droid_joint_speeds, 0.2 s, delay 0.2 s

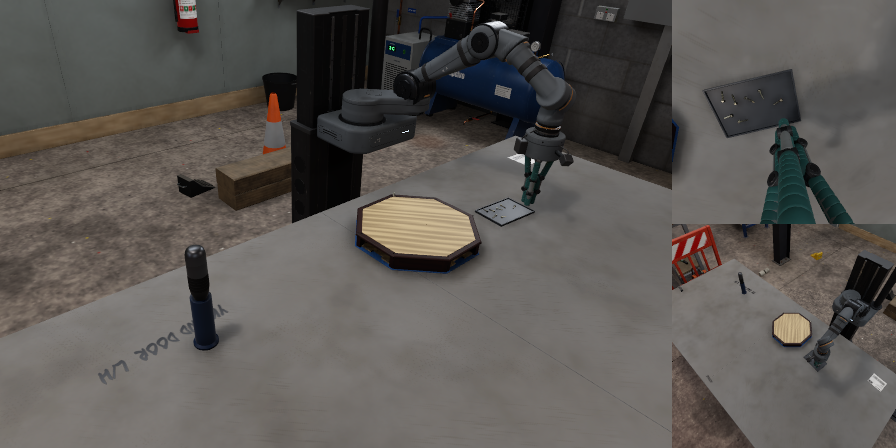R joints -50 48 45 78 -18 67 140, 604 139 48, 0 0 -100, -41 91 0, 6. Torso joints 644. Base. Camera 1182 -1118 715, -63 58 -52, 66 75 4

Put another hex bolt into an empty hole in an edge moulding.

[-0.03, 0.31, -0.38, 0.43, 0.02, -0.06, -0.26, 0.96, 0.000, 0.000, 0.000, 0.00]
